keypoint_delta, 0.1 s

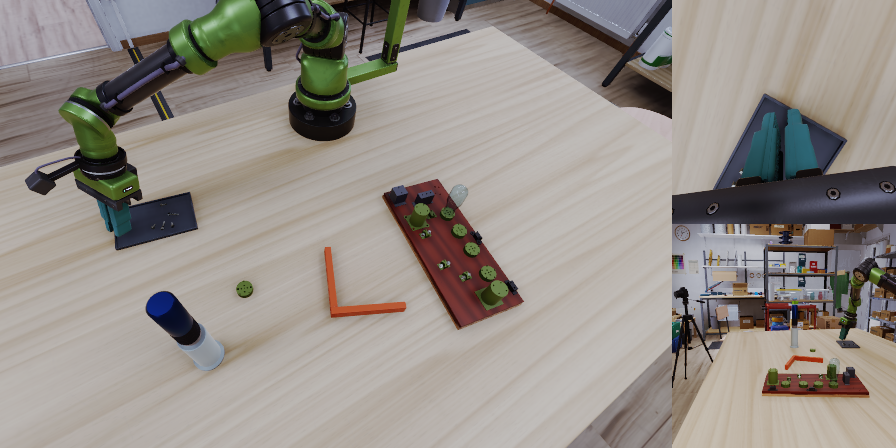R -367 557 358, -15 95 -26, -87 0 48, 10. Camera 588, 6 83 56, 100 -7 0

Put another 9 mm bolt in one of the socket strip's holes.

R496503503505500498503500495
